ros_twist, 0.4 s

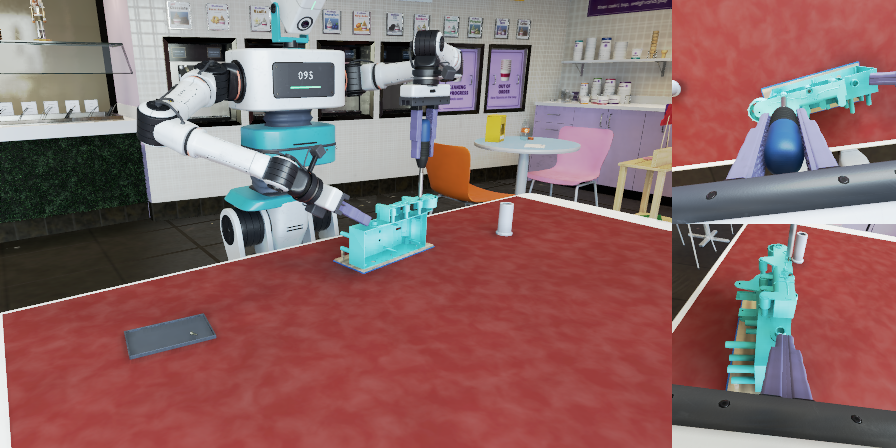R 491 -55 127, 1 85 -53, 100 -1 0, 0. L 484 136 268, -1 0 -100, 0 -100 0, 34. Base. Camera 1365 -744 462, -78 54 -30, 57 82 -1

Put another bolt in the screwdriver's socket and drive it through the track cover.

right_twist: {linear: {x: 0.000, y: 0.000, z: 0.000}, angular: {x: 0.00, y: 0.00, z: 0.00}}
right_gripper: {position: 0.000}
left_twist: {linear: {x: 0.000, y: 0.000, z: -0.010}, angular: {x: 0.00, y: 0.00, z: 0.00}}
left_gripper: {position: 0.024}
cmd_vel: {linear: {x: 0.000, y: 0.000}, angular: {z: 0.000}}
